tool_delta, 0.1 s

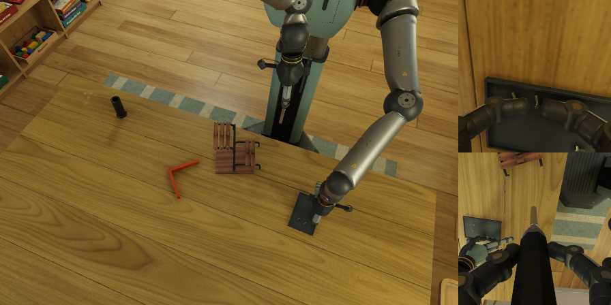R 184 765 698, 6 100 -2, 19 1 98, 22, tips 0 -21 144, 23 77 145, 0 18 145, -23 78 145. L 332 1132 455, 5 99 12, -36 13 -92, 9, tips 0 14 129, 23 -103 129, 0 -12 131, -23 -103 129. Base. Camera 1143, 0 85 53, 100 0 0

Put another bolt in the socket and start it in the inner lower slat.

R500500499500500500484t500520492m500470485r500501500 L500500505500500501501t500500500i500500500m500500500r500500500 B500500500
